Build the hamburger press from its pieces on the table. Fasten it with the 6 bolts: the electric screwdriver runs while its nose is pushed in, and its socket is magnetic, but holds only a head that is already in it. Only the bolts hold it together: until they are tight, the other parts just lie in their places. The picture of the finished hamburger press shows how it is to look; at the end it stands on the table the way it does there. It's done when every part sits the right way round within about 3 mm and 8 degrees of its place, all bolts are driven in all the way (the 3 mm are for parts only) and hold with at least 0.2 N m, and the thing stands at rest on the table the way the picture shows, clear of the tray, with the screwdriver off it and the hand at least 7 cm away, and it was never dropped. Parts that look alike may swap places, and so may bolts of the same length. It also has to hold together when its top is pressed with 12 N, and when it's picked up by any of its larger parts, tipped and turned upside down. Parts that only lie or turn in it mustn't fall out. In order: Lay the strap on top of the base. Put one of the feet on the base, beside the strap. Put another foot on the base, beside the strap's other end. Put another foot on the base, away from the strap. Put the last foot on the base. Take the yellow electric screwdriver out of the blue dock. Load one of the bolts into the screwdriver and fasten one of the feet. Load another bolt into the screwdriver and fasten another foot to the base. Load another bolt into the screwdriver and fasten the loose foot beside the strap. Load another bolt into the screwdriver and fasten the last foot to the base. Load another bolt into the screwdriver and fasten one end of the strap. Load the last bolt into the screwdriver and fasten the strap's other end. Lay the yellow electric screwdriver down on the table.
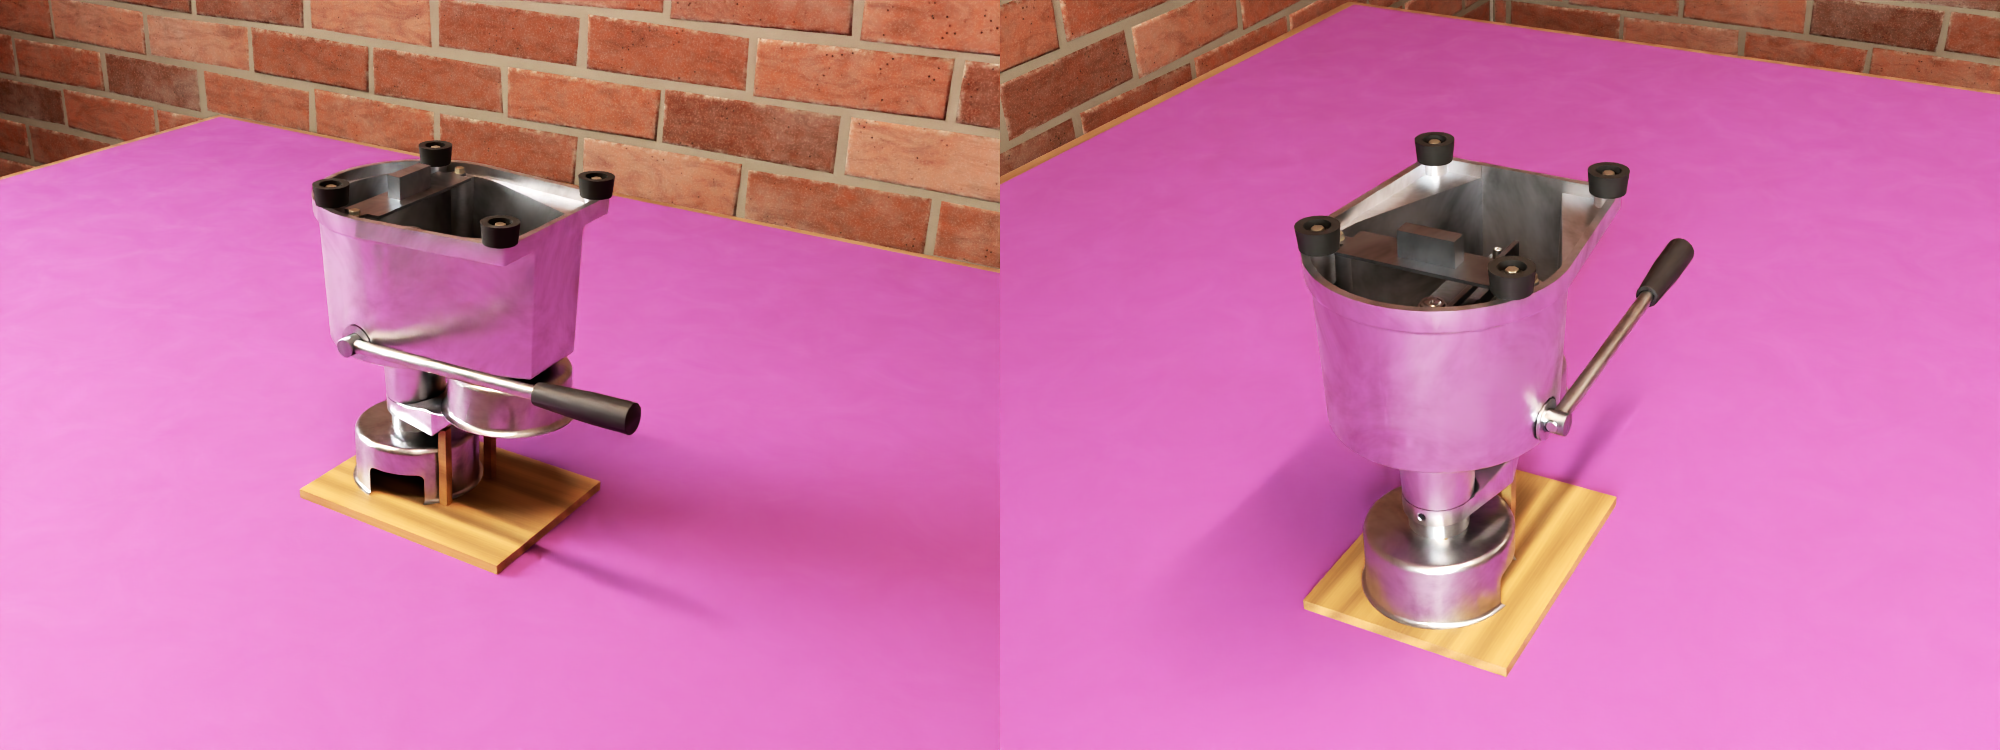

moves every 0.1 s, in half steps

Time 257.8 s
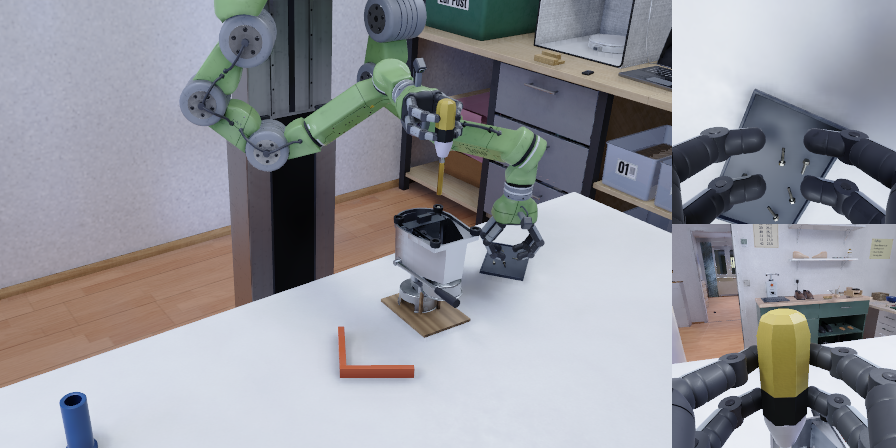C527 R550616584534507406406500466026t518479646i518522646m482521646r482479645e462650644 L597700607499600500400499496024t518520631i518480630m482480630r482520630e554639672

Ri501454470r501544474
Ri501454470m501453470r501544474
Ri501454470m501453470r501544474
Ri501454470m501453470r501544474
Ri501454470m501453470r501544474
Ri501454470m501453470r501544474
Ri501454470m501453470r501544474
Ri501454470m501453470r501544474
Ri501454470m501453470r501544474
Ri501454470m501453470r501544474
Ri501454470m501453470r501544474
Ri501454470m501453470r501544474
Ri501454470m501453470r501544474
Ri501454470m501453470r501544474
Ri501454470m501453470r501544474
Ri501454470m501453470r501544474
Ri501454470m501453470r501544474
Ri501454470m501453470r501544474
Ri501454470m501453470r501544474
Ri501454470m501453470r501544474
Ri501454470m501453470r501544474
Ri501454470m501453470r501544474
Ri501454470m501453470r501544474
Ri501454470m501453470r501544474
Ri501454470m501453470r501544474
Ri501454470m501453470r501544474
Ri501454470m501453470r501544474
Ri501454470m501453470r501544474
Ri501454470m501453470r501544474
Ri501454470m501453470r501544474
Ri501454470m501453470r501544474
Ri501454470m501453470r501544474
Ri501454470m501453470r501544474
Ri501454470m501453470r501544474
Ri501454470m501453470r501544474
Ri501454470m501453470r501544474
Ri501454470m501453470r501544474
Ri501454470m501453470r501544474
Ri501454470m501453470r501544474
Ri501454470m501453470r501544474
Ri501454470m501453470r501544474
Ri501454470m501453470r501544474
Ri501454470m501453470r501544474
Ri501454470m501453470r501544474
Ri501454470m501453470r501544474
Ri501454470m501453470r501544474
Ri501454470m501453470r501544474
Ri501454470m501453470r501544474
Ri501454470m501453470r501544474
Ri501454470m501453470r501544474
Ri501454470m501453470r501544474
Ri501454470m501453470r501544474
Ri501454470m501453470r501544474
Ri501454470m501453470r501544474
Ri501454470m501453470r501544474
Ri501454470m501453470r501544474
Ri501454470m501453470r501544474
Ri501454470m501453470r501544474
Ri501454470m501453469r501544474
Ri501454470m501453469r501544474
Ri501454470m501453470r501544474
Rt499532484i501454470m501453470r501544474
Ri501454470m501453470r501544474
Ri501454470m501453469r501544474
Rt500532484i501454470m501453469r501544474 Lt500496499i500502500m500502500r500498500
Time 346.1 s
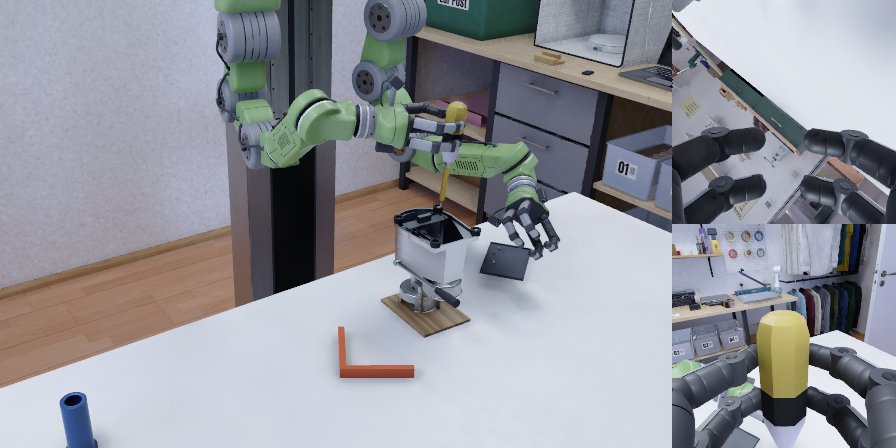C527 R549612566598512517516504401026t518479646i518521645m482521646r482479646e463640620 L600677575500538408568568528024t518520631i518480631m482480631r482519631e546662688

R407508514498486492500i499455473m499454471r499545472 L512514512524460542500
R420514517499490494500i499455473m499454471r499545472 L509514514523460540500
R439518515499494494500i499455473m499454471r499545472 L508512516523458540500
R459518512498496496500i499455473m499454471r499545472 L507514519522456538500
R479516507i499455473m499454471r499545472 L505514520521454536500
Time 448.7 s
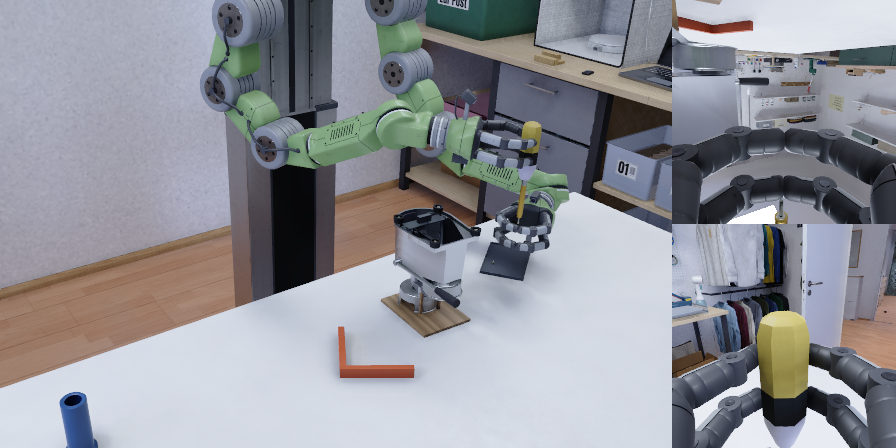C527 R588623572596507472472500404026t519479646i518521645m482521646r482479646e469644633 L588671572451504413587501451000t518506631i518494630m482494630r482506630e562654676

Ri501455472m501454471r501545472
Ri501455472m501454471r501545472
R496494502i501455473m501454471r501545472 L500496504502500499500t500499499i500502499m500501499r500499499
R496490502498498501500i501455473m501454471r501545472 L505494511503498497500t500506500i500495500m500494500r500506500
R498488501494494505500i501455472m501454471r501545472 L516488521506496495500t500514501i500486501m500485501r500515501
R498488501486490513500i501455472m501454471r501545472 L528482538510492493500t500518500i500482500m500481501r500519501
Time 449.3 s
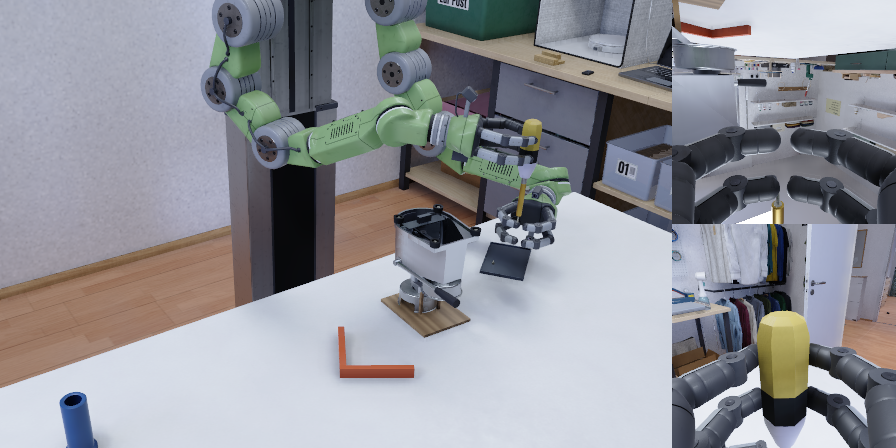C527 R588621572596509474474497403026t519479646i518521645m482521646r482479646e470644632 L591669575453509412588500453012t518515631i518487631m482486630r482513630e562654677

R496490500479484521500i501455472m501454471r501545472 L540474552514488491500
R496492500471476527500t499533483i501455473m501454471r501545472 L546468562517486490500
R494494501465472529500i501455473m501454471r501545472 L552464569520484486500
R489498501461468529500i501456473m501454471r501545472 L553464572522482485500
R487498501459464530500t500533483i501456473m501454471r501545472 L554464574523480487500
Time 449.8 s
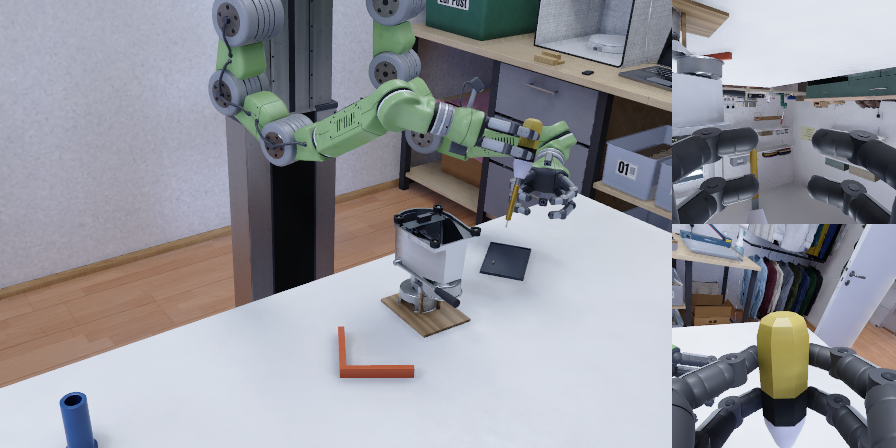C527 R587621572596527491502464407026t518479646i518521645m482521646r482479646e475640625 L605662592468528409594497466034t518525631i518475630m482475631r482525631e559655685

R486498502460464527500i501456473m501454471r501545472 L553464572521480488500
R484496503459462526500i501456473m501454471r501545472 L552464570520482486500
R484498503459462526500i501456473m501454471r501545472 L552464570522482485500
R484498503459460526500i501456473r501545472 L554464570524480485500
R483500501461460525500i501456473r501545472 L555464571524480485500
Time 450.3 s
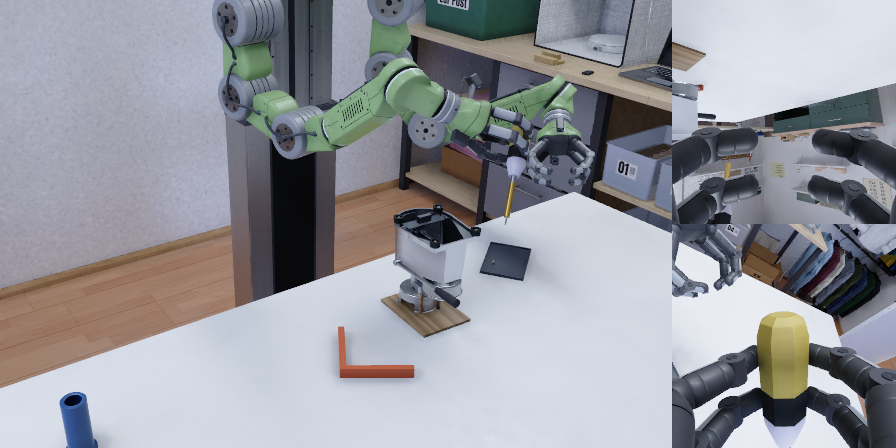C527 R584622574586549509542439433026t518479646i518521645m482521646r482479646e481632616 L620653610490549413598490483034t518525631i518475630m482475631r482525631e560653690

R485498500460460523500i501456473r501545472 L553462572523480487500
R487500500460460523500 L551462573523478487500
R487500501461458525500 L551462571522478485500
R488500499462458527500 L551464571524478485500
R488500499462460527500 L549464568522480485500
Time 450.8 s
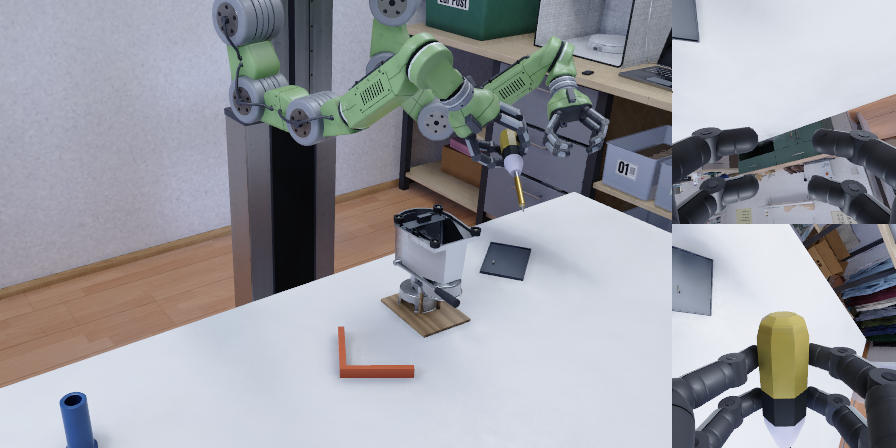C527 R581624574568572517573436479026t518479646i518521645m482521646r482479646e489622609 L634645629513565425598480499034t518525631i518475630m482475631r482525631e565648692

R488502499462460527500 L546468560520482486500
R489502501463460526500 L536474549517484490500
R489502501464460528500 L525480535512488492500
R490500502464460528500 L512486521506494495500
R489500501463460530500 L503494512504498498500
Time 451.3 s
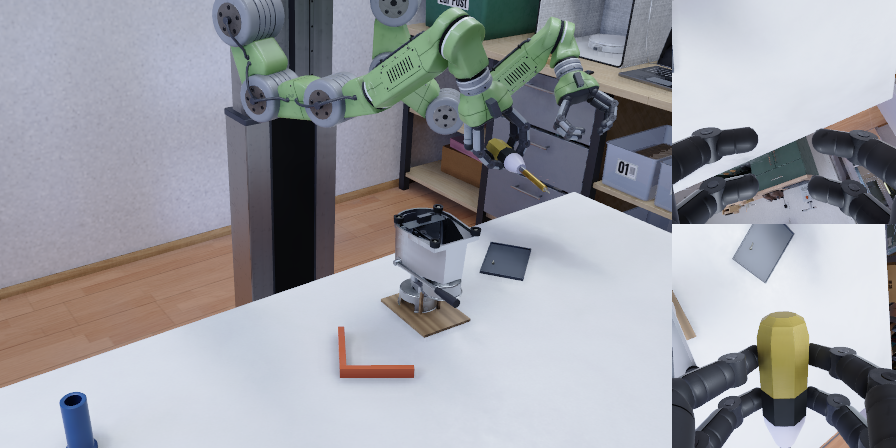C527 R578626574542590510586457528026t518479646i518521645m482521646r482479646e498611607 L642640639525571434596473507034t518525631i518475630m482475631r482525631e569645693

R487500501463458530500
R486500504466460531500e526458519
R485498505466460531500e519454527 L497496499e504502498
R485496505466460531500e518458529
R483500506467460533500e518470529
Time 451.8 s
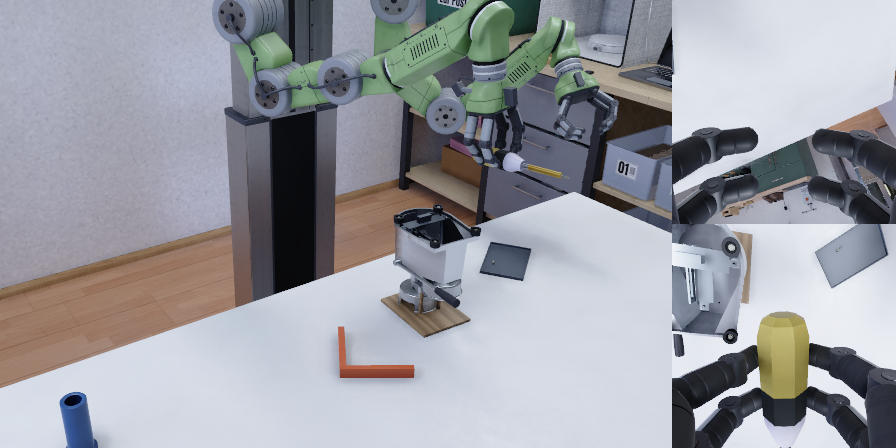C527 R574627574514599491574495567026t518479646i518521645m482521646r482479646e505601613 L643640640525572435596473507034t518525631i518475630m482475631r482525631e569644693

R484492503469460532500e516472530 Le504502498
R482496504469460534500e514482531
R484494503469460534500
R485490505469460534500e514500531
R483494506470460536500e510506531 Le504504498
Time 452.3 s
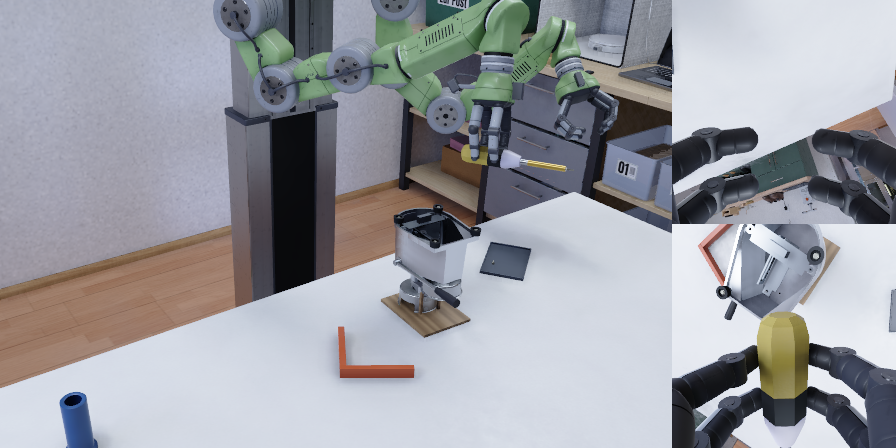C527 R570626574491593465541535584026t518479646i518521645m482521646r482479646e509598621 L643640639525572435596473507034t518525631i518475630m482475631r482525631e569644693

R481490507473460537500
R481490507474460539500e507518530
R481490507475460540500t501533483e503518530
R482490508475462542500
R481490511475464542500e496524530
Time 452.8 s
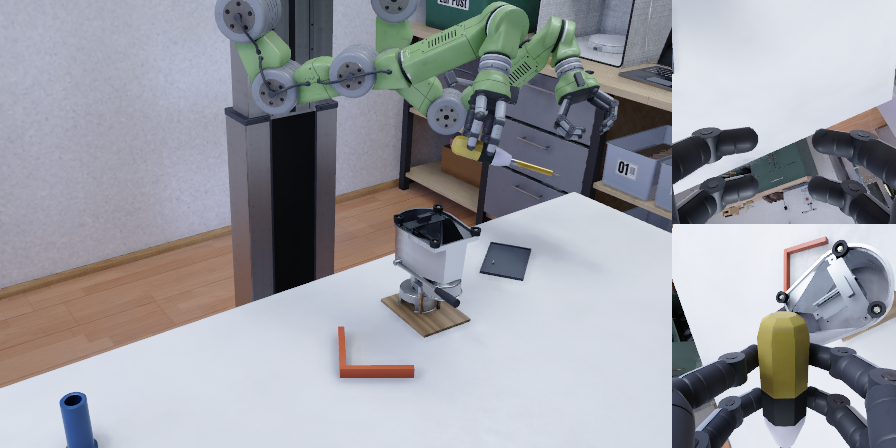C527 R565624574477576440492560579026t519479646i518521645m482521646r482479646e509603629 L643640639525572435596473507034t518525631i518475630m482475631r482525631e570645692

R481488511478464543500
R479488512479464545500
R480490514480466547500
R481490516480466547500
R481490516481468549500
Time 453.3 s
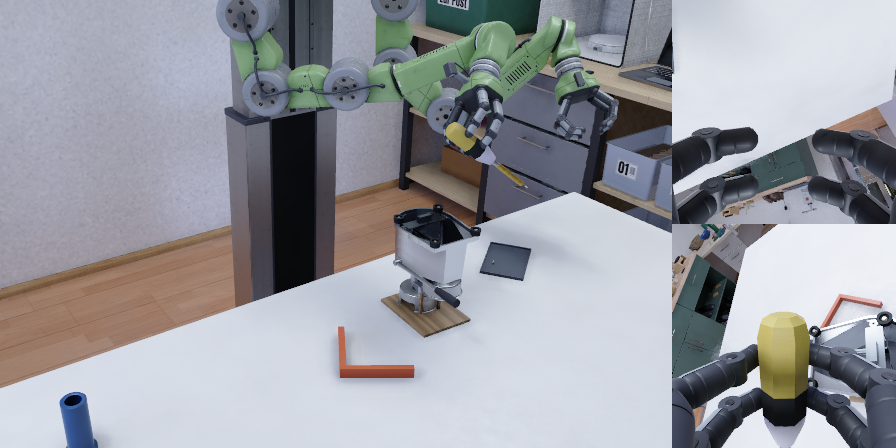C527 R561621577473552419443559557026t519479646i518521645m482521646r482479646e506612636 L643640639525572435596473507034t518525631i518475630m482475631r482525631e570644693

R480490514481470550500
R481488516481472550500
R479488516482474552500
R480486518480476553500
R480486518480478553500
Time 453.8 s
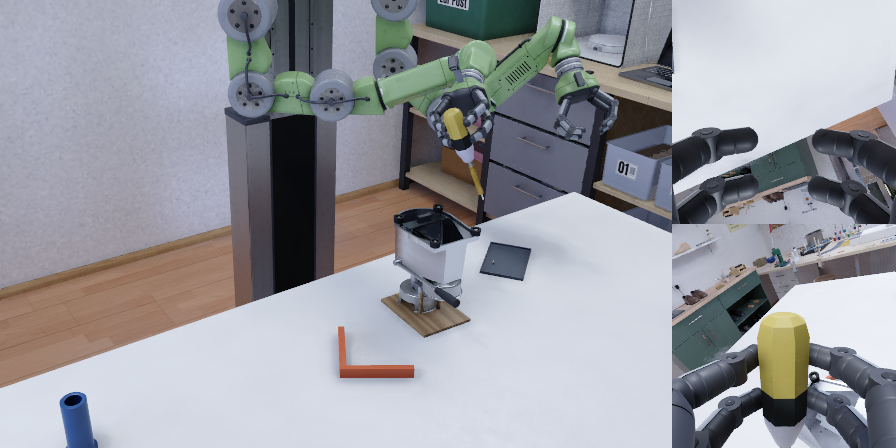C527 R556617580476525406410531531026t519479646i518521645m482521646r482479646e498620642 L643640639525572435596473507034t518525631i518475630m482475631r482525631e570644693

R482484517481480550500
R483488516483484545500
R484496514486488537500
R487502510490492527500
R492506506495496513500r500545471
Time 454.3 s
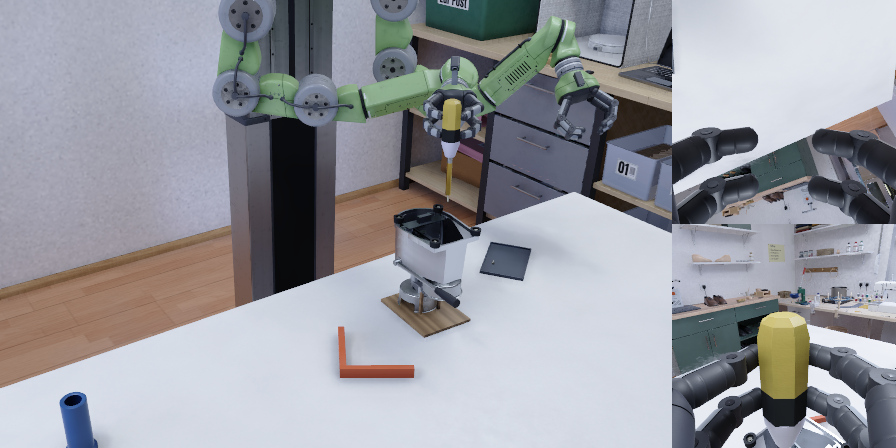C527 R553616584482506402402502518026t519479646i518521645m482521646r482479646e489624644 L643640639525572435596473507034t518525631i518475630m482475631r482525631e570644693

R495506503
hold
hold
hold
Rm500455472
hold
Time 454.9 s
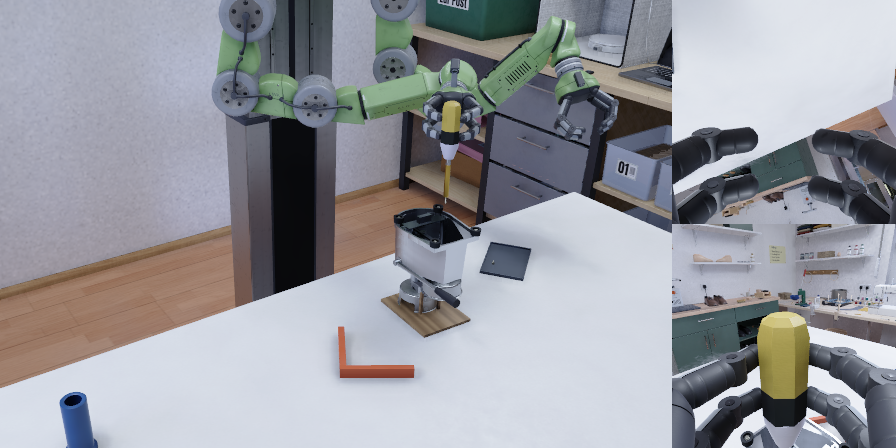C527 R553616584482506402402501518026t519479646i518521645m482521646r482479646e488624644 L643640639525572435596473507034t518525631i518475630m482475631r482525631e570644692

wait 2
R498498501
R497498499
R495498494
R491498486
R491500486
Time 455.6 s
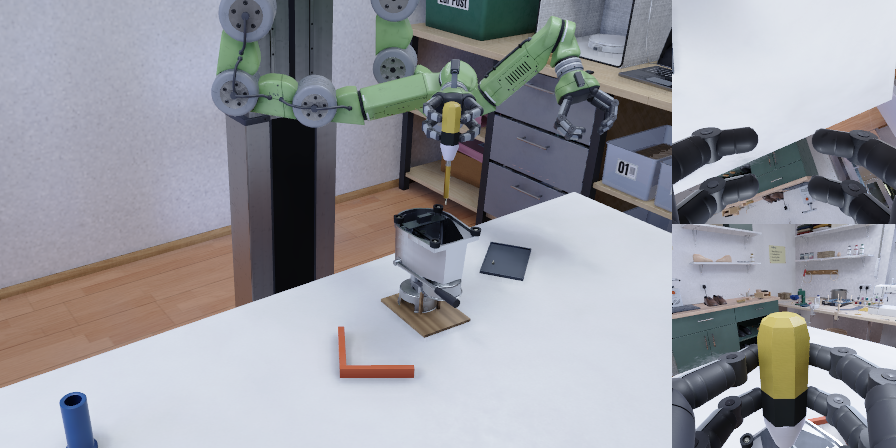C527 R553616582482506402402501518026t519479646i518521645m482521646r482479646e488624644 L643640640525572435596473507034t518525631i518475630m482475631r482525631e570644692

R493506490
R496512495
R497516499
R496510500
hold
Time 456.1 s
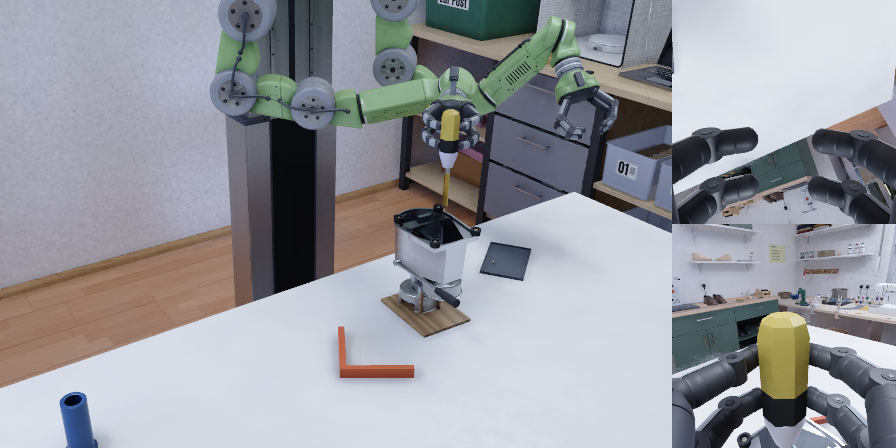C527 R553620581482506402402501518026t519479646i518521645m482521646r482479646e487625643 L643640639525572435596473507034t518525631i518475630m482475631r482525631e570644693

R496498502
hold
hold
hold
hold
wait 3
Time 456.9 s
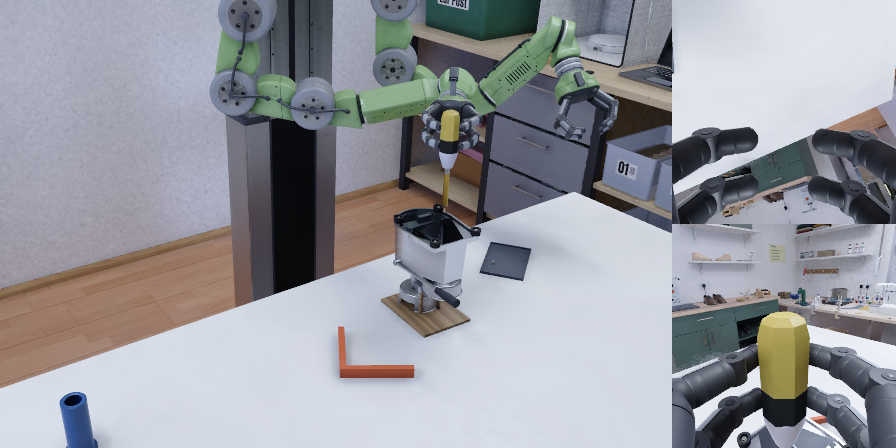C527 R553620581482506402402501518026t519479646i518521645m482521646r482479646e487625643 L643640639525572435596473507034t518525631i518475630m482475631r482525631e570644693

hold
hold
R496502500
R496506500
R496508502
R496506502
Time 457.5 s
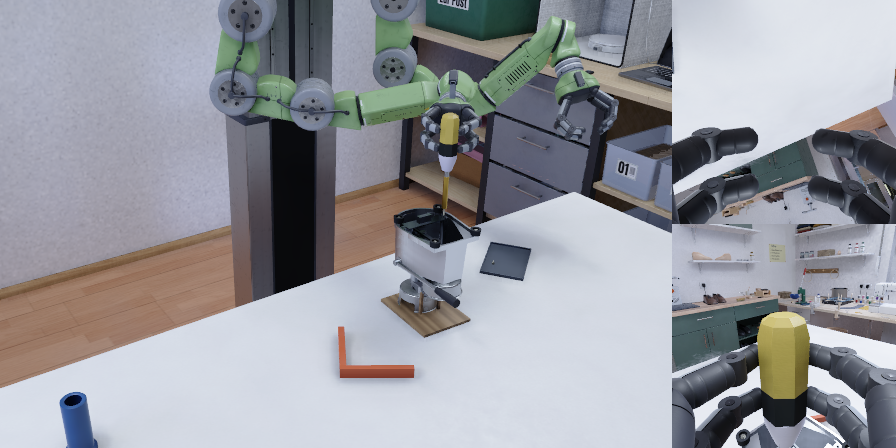C527 R553621581482506402402501518026t519479646i518521645m482521646r482479646e487626643 L643640639525572435596473507034t518525631i518475630m482475631r482525631e570644693

R496504502t500533483
hold
R498500501
R498502501
hold
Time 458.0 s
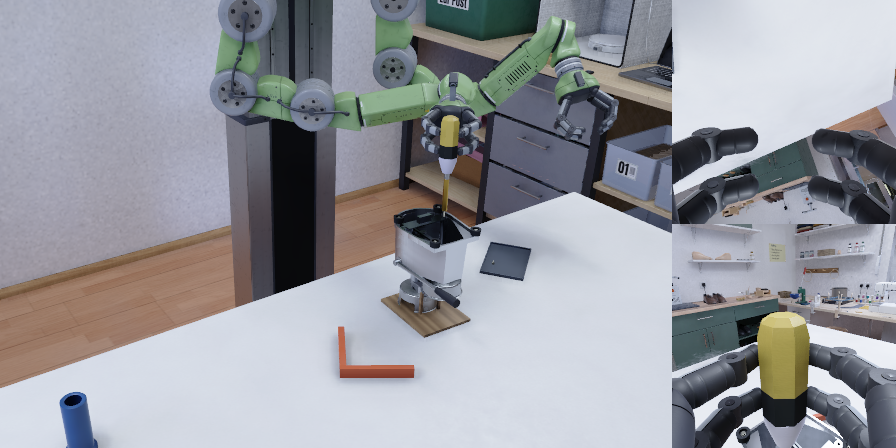C527 R553623581482506402402501518026t518479646i518521645m482521646r482479646e487626643 L643640639525572435596473507034t518525631i518475630m482475631r482525631e570644692

R496500502
R495500503
R495502503
hold
hold
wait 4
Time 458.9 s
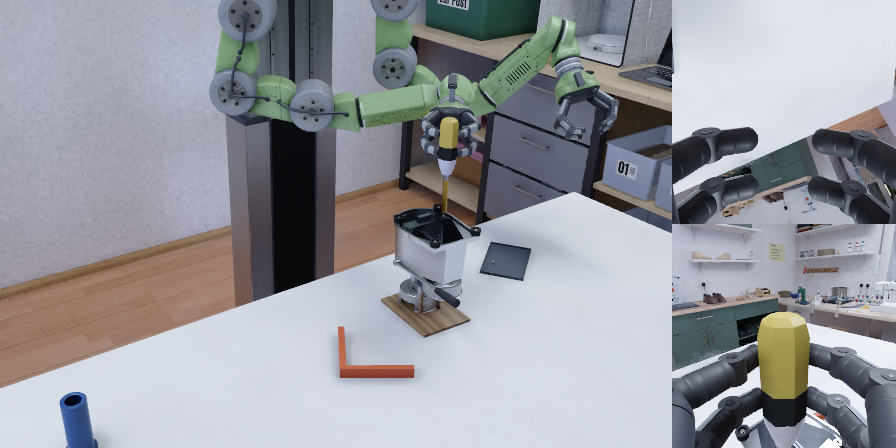C527 R552623581482506402402501518026t518479646i518521645m482521646r482479646e487626644 L643640639525572435596473507034t518525631i518475630m482475631r482525631e570644693

hold
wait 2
R496502500
R496506500
R498508501
R498508501
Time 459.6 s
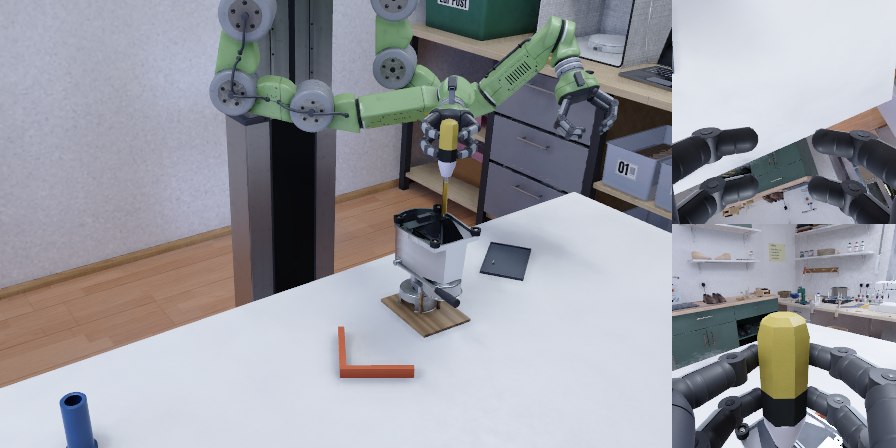C527 R553624581482506402402501518026t519479646i518521645m482521646r482479646e487626643 L643640640525572435596473507034t518525631i518475630m482475631r482525631e570644692

R496510502
R496512500
R497510497
hold
hold
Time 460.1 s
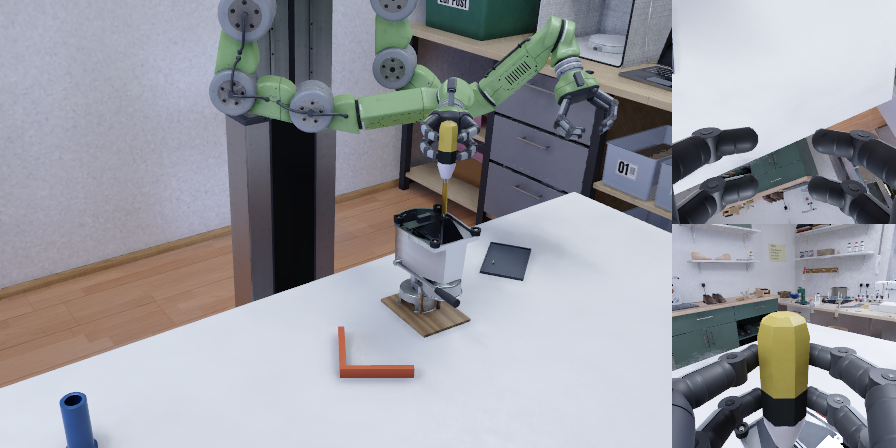C527 R552625581482506402402502518026t519479646i518521645m482521646r482479645e487627643 L643640640525572435596473507034t518525631i518475630m482475631r482525631e570644692

R499506498
hold
R500506500
R499506503
hold
